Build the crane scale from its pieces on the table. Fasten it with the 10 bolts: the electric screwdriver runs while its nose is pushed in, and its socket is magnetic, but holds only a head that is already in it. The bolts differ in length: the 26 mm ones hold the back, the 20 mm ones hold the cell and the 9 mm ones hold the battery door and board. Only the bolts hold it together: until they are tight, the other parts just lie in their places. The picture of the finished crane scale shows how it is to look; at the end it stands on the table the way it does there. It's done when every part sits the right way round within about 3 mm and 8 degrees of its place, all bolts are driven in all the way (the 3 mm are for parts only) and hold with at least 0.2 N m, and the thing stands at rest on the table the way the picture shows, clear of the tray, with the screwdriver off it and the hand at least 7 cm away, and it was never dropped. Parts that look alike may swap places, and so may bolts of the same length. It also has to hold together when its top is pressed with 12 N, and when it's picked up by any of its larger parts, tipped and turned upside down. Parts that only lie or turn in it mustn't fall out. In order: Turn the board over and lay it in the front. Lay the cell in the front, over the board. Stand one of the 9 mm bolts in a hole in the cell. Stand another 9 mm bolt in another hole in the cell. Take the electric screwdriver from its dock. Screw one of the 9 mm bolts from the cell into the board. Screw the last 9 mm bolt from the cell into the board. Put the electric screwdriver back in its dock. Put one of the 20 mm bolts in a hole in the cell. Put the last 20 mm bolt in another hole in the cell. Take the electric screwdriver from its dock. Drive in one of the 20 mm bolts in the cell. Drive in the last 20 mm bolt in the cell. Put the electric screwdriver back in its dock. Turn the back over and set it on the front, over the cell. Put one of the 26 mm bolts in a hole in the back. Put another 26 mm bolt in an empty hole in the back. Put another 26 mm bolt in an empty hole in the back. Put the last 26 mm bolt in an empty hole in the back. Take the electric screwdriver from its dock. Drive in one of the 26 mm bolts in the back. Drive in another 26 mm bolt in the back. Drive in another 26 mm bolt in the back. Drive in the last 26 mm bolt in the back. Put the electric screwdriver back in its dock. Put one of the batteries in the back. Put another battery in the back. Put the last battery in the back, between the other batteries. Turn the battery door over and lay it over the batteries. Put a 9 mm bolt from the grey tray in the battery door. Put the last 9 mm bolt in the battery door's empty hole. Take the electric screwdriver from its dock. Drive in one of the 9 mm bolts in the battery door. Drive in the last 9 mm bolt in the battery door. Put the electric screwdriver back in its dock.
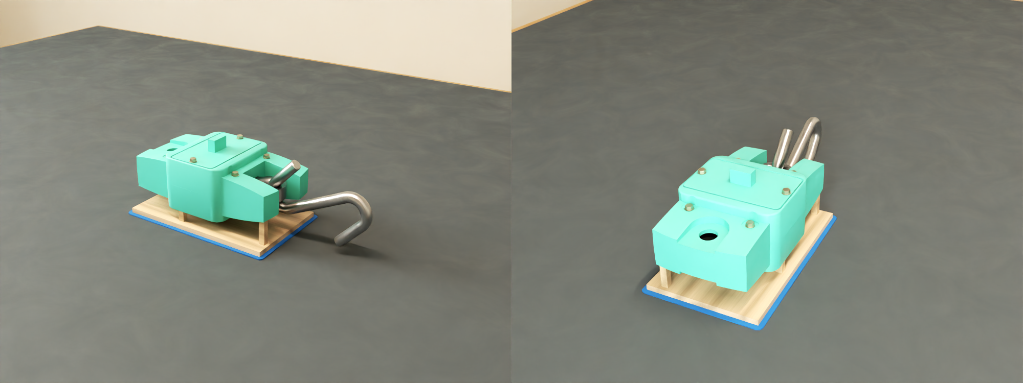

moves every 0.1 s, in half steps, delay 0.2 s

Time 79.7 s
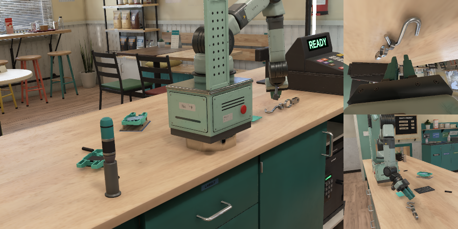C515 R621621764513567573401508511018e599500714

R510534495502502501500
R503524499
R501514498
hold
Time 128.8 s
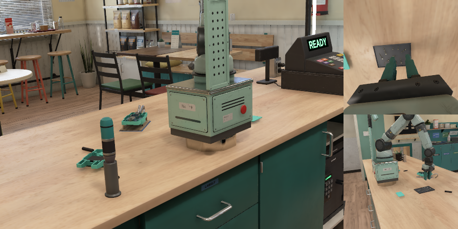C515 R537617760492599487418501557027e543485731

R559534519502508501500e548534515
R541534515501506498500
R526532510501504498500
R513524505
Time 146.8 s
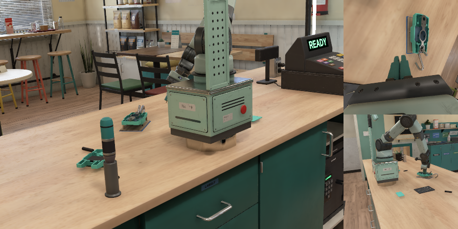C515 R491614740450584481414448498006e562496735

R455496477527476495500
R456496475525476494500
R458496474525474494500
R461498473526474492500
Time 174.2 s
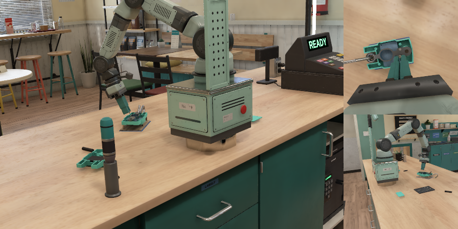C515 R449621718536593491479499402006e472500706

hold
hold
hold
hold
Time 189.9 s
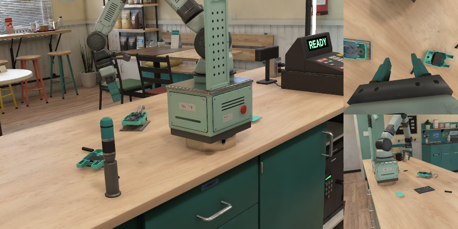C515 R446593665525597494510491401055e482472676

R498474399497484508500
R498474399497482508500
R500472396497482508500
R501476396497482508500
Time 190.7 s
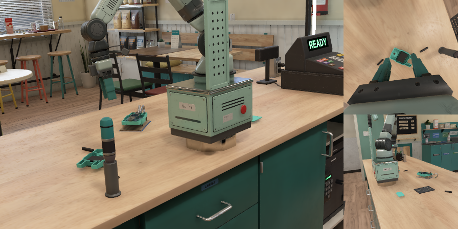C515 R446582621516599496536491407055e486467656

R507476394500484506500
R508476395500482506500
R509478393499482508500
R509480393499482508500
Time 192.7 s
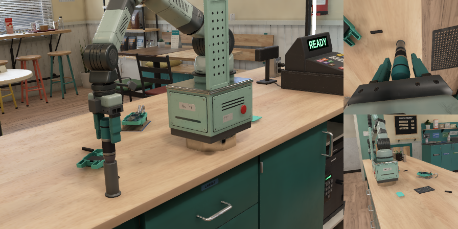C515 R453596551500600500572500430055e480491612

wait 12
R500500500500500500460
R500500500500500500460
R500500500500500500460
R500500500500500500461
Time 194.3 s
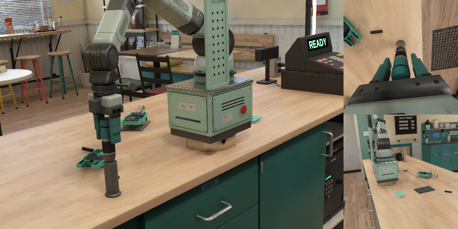C515 R453596551500600500571500430055e480491612

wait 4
R500494500
R499484502
R499460502
R500432500
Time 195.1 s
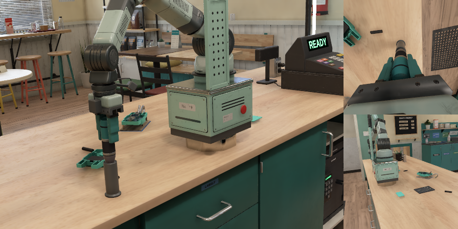C515 R453596551500600500571500430037e480491612

R501414498
R500402500
R500404513500504500500
R497410533500508500500
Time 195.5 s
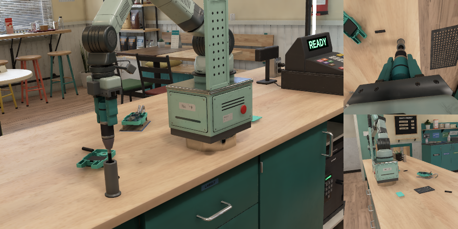C515 R453581551500600500572500430037e483485615

R494430557501514498500
R491454582500522500500
R488476598500528500500
R487486600500528500500
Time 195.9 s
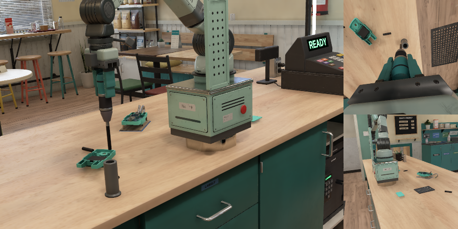C515 R452565560500600500566500425037e488475624

R487492600501528498500
R492494604503528499500
R493496606502528501500
R496496605500528500500
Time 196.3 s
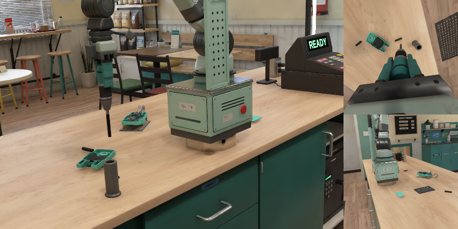C515 R450562582501600500548499412037e493466637

R496496605500528500500
R496498605502526501500
R498500606502526501500
R500502604501528498500
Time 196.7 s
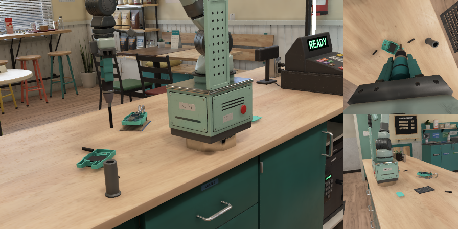C515 R449562604500600500529500404037e501460647

R502502601500528500500
R499504602500528500500
R499504604500528500500
R499502602502526501500
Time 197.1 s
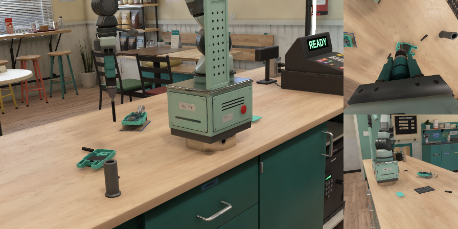C515 R448563627500600500509500400037e507456654

R501502603502528501500
R501506603500528500500
R504508601500526500500
R505508604500528500500
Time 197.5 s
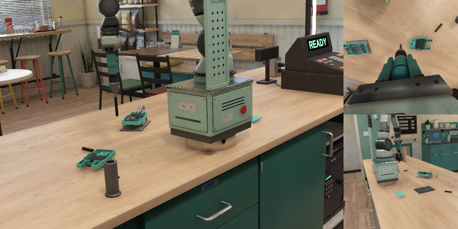C515 R448564649500600500488500401037e511455659

R505506604500528500500
R505508608501528498500
R506510602502528501500
R508512601502528501500
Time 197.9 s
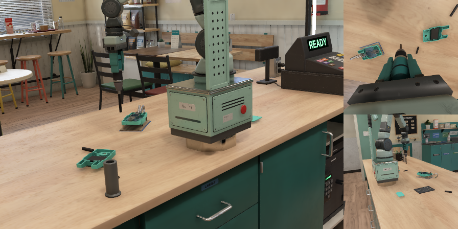C515 R449567672500600499468499405037e511455665

R510514601500528500500
R510518601500528500500
R509522599502528501500
R508526588500526500500
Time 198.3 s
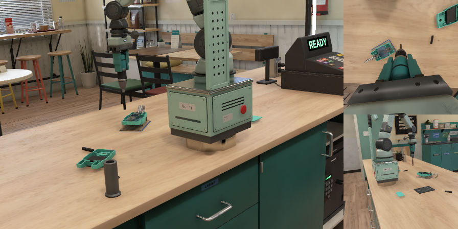C515 R450570691500600499451500413037e508457671

R506528577500522500500
R507530564500518500500
R503530544502512501500
R501530526502506501500
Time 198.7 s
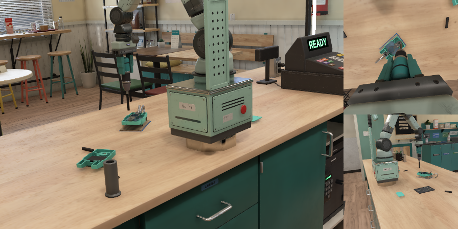C515 R452575711500600499435500424037e502461680

R499526515500504500500
R501518504
R498508499
hold
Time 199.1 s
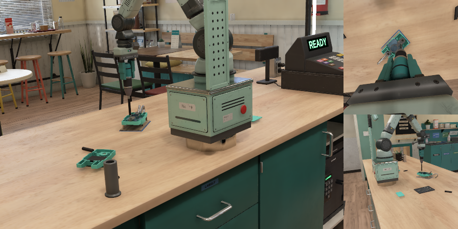C515 R452583718500600500430500429037e498464685

hold
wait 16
R501500498
R501502498
R497502501
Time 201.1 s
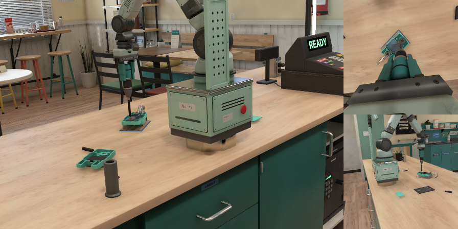C515 R452584717500600500430500429037e497465686

R497502501
hold
R501498498
R501496498
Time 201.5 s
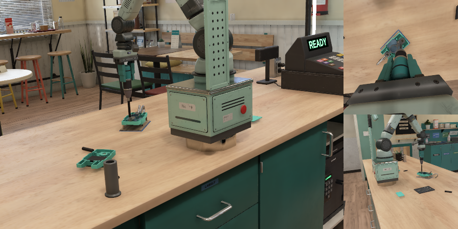C515 R452585717500600500430500429037e496465686

R503498499
hold
hold
R499500502
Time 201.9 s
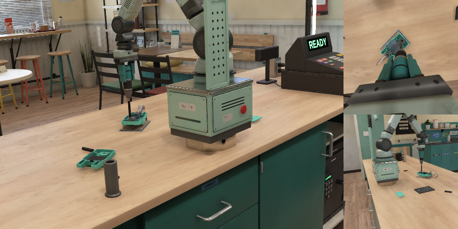C515 R452585717500600500430500429037e497465686

R499500504
R497500503
hold
R499498497
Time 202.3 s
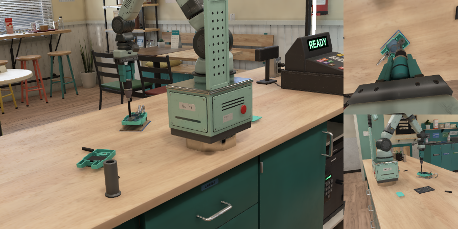C515 R452585717500600499430500429036e497465686

R499500497
R501502498
R500504500
hold
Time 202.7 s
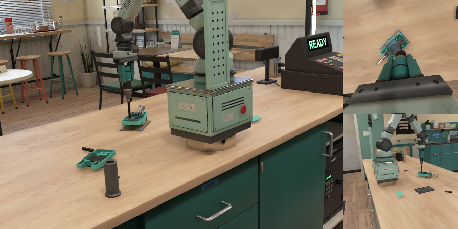C515 R452585717500600500430500429036e496465686

hold
R501502498
hold
R501500498
hold
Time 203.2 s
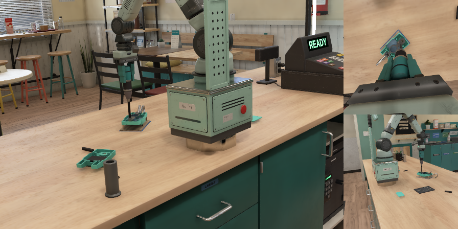C515 R452585717500600500430500429036e496465686

R502498501
R502496501
R500496500
hold
hold
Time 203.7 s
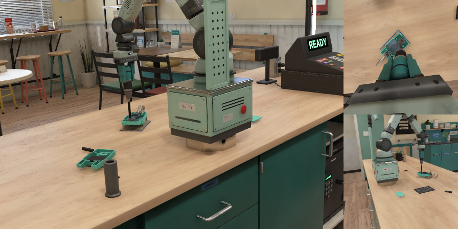C515 R452585717500600500430500429036e496465686

hold
hold
hold
hold
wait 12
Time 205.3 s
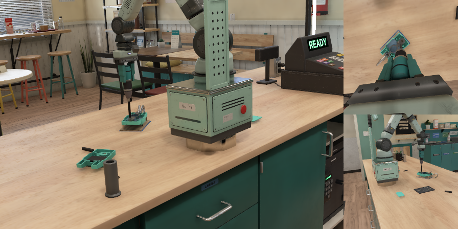C515 R452585717500600500430500429036e496465686

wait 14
R500496500
R500490500
R500482500
R500472500
R499466504501500503500
R496466516501500509500
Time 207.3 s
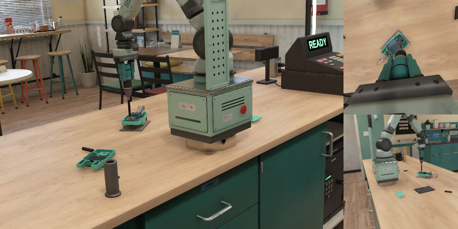C515 R452583717500600500430500429036e497465685

R496478522499500515500
R497504520499500515500
R496530516500500511500
R497538508
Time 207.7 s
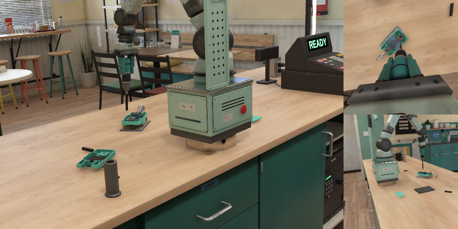C515 R451578720492600500430494429036e502462685

R499534504
R500520500
R501512498
hold
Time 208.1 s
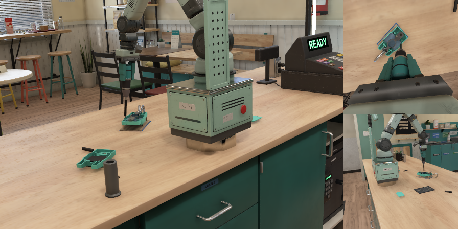C515 R451585722489599500430492429036e500465689

hold
hold
hold
hold
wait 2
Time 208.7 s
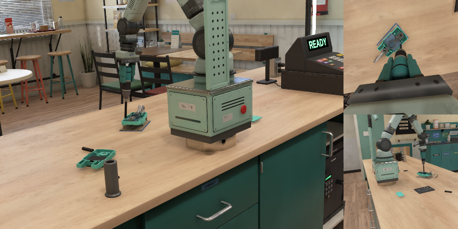C515 R451587722489599500430492429036e499465690

hold
hold
hold
hold
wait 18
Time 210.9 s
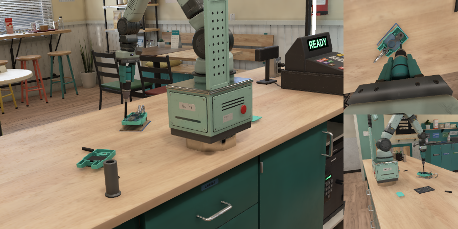C515 R451587722489599500430492429036e499465690

hold
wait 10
R500500500
R500502500
R500502500
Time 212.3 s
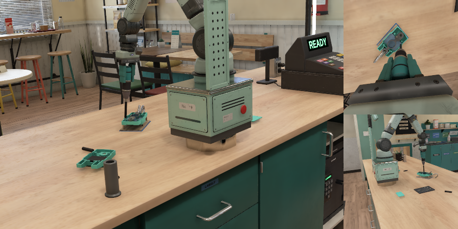C515 R451587722489599500430492429036e499465690

hold
R500500500
hold
hold
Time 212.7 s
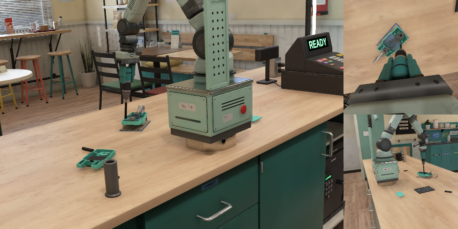C515 R451587722489599500430492429036e499466690

R500498500
R500500500
hold
R500500500
R500500500
R500502500
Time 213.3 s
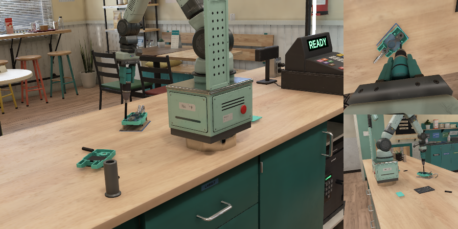C515 R451588722489599500430492429036e498466691

hold
R500500500
R500502500
R500500500
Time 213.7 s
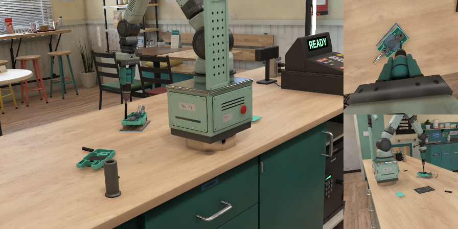C515 R451589722489599500430492429036e498466691

hold
R500498500
hold
hold
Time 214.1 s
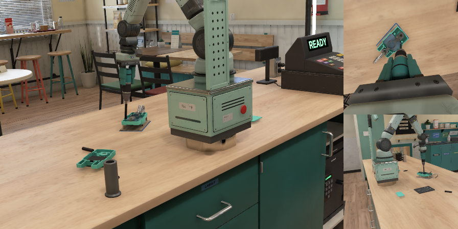C515 R451589722489599500430493429036e498467691

hold
hold
R500498500
hold
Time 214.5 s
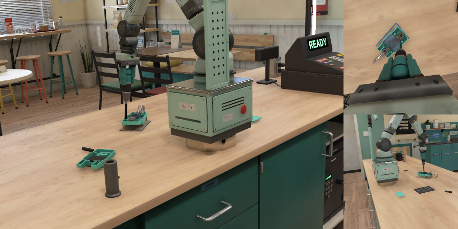C515 R451589722489599500430493429036e498467691

hold
R500498500498500499500
R496498501499500496500
R492500499498500493500
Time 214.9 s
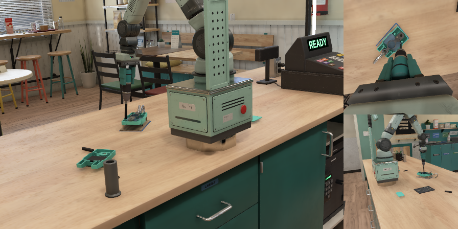C515 R451589722489599500430492429036e498467691

R491502501498500493500
R491504501498500493500
R492504499500500494500
R494506500500500494500
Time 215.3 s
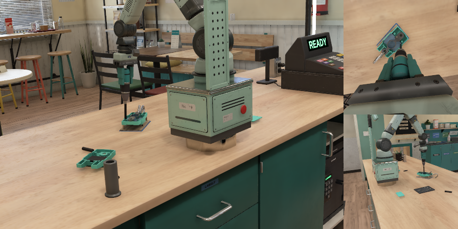C515 R449589722494600499430495429036e495468691

hold
R500506500
hold
R500508500
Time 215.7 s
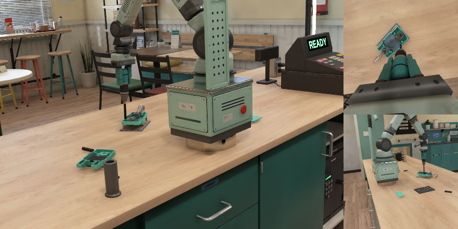C515 R448589722497600499430497429036e493469690

hold
hold
hold
hold
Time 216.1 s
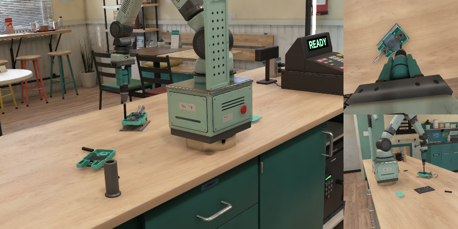C515 R448590722497600499430497429036e492469690

R501506498
R501508498
hold
hold
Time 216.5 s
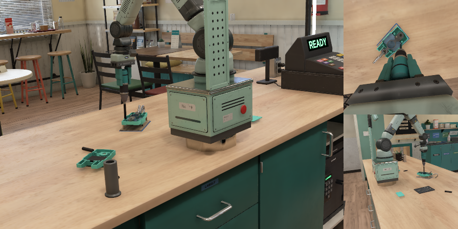C515 R448590722497600499430498429036e492469690

hold
hold
R502508501
hold
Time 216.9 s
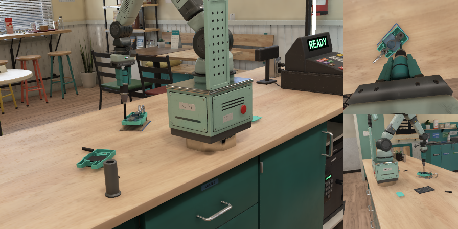C515 R448590722497600499430498429036e492469690

hold
hold
hold
hold
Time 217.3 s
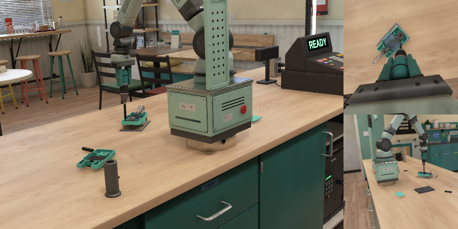C515 R448590722497600499430497429036e492470691

R501506498
hold
hold
R503508499
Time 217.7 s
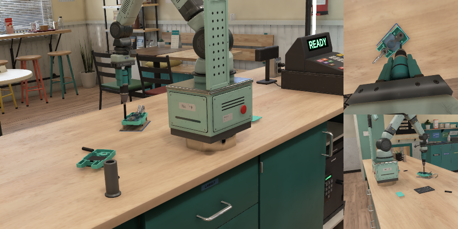C515 R448590722497600499430497429036e492470691

hold
hold
hold
hold
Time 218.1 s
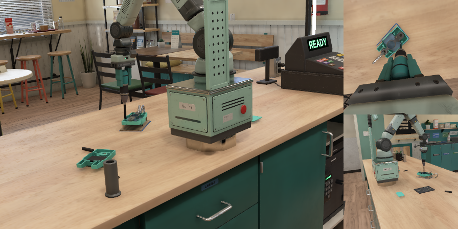C515 R448590722497600499430497429036e492470690

hold
hold
R502508501498500499500
hold
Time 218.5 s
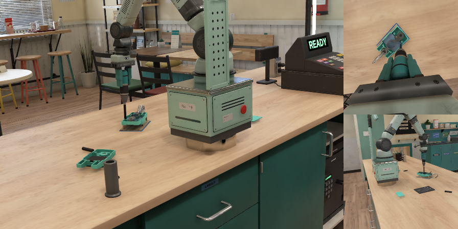C515 R448590722497600500431497428036e492470690

R503508499
hold
hold
hold
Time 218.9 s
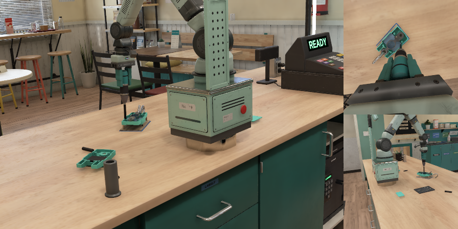C515 R448591722497600499430497428036e492470691

hold
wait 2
R503506499
R503494499
R503482499
